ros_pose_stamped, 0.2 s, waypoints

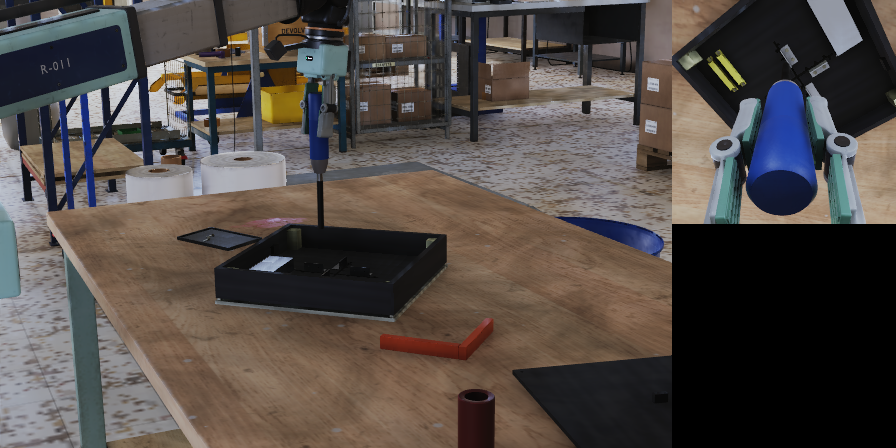R 685 290 286, -13 -3 -99, -25 97 0, 31. Base. Camera 16 -1396 583, 37 90 -25, 92 -39 -2
pose: {position: {x: 0.6852, y: 0.2898, z: 0.2858}, orientation: {x: 0.125, y: -0.990, z: 0.007, w: 0.064}}
gripper: {position: 0.0311}
base: {forward: 0.0000, left: 0.0000, turn_left: 0.000}

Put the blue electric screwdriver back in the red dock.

pose: {position: {x: 0.6731, y: 0.2562, z: 0.2898}, orientation: {x: 0.124, y: -0.990, z: 0.010, w: 0.068}}
gripper: {position: 0.0215}
base: {forward: 0.0000, left: 0.0006, turn_left: 0.000}
